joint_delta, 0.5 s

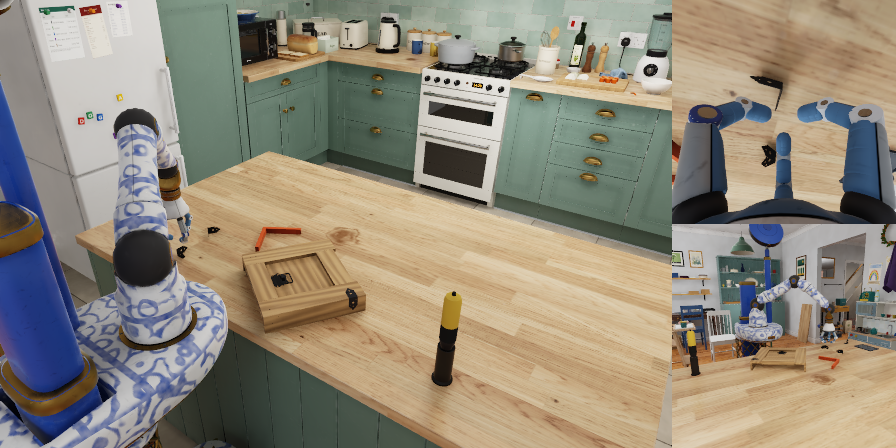R joints -52 54 -5 80 5 46 -30, 426 414 49, 1 -1 -100, 26 97 0, 33, tips 0 -24 132, 21 12 132, -22 12 132. Torso joints 530. Base. Camera -385 -788 868, 71 51 -49, 58 -81 0

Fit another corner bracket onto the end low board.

R519502527499475499378493t500500501i499499502m502499501
